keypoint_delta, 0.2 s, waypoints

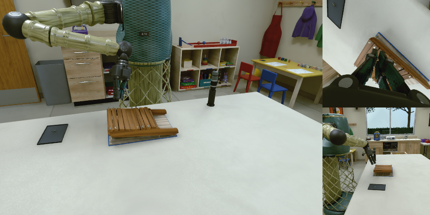R -205 384 889, -10 88 -46, 78 36 52, 6. Base. Camera 517, 1 45 89, 100 -2 0

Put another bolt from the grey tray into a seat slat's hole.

R531503531533504502529493490 B500500500
